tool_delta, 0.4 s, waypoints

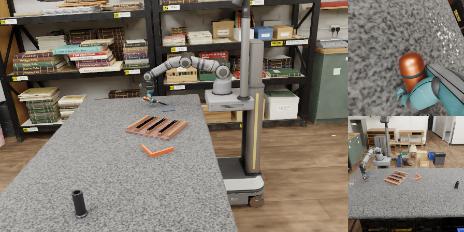R -212 718 2117, 22 80 -55, -24 59 77, 0, tips 13 33 102, 17 39 104, 3 35 101. Base. Camera 743, -2 36 93, 100 6 0

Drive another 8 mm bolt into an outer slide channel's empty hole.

R492496502500500500500t503519492i498481489m500499499 B500500500
